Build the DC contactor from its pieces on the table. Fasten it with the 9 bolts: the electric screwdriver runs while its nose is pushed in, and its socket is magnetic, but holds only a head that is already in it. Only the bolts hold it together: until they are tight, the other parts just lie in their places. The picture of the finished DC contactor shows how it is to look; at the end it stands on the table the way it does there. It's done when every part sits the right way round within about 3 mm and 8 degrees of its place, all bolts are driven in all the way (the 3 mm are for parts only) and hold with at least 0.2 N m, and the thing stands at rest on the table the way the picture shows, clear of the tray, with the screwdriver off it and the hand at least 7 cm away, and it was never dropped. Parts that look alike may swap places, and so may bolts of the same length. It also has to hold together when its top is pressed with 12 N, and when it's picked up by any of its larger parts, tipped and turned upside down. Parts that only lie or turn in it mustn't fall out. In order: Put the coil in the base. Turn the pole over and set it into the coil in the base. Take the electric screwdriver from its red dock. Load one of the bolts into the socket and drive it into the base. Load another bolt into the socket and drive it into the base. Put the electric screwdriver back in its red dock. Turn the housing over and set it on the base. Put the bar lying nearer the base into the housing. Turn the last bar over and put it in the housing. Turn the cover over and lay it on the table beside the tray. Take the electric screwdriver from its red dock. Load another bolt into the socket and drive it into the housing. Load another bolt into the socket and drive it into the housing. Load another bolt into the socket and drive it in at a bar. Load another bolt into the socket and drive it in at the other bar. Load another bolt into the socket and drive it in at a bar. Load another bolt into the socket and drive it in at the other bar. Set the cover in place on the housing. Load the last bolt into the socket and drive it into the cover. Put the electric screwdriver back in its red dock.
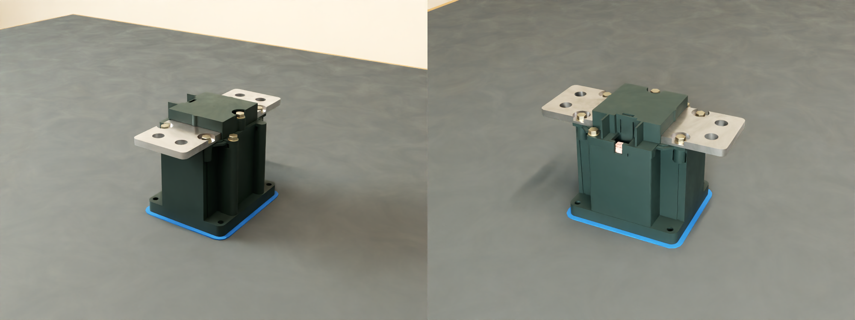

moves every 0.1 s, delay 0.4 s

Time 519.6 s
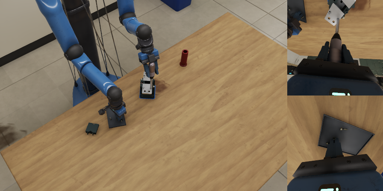C554 R464842455502600502433500574003e408767510 L510788488519588457591500540039e476770581

hold
hold
hold
hold
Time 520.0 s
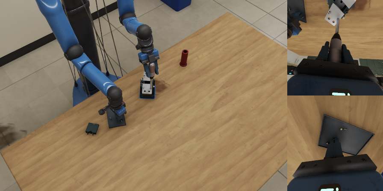C554 R464842455502600502433500574003e408767510 L510788488519588457591500540039e476770581

L500504500
hold
hold
hold
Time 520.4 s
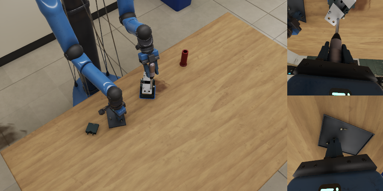C554 R464842455502600502433500574003e408767510 L510788488519588457591500541039e476770581

L500504500
hold
hold
hold
hold
L500505501
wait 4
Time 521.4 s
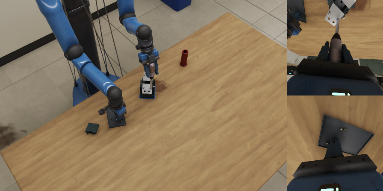C554 R464842455502600502433500574003e408767510 L510789488519588457591500540039e476770581

hold
hold
hold
hold
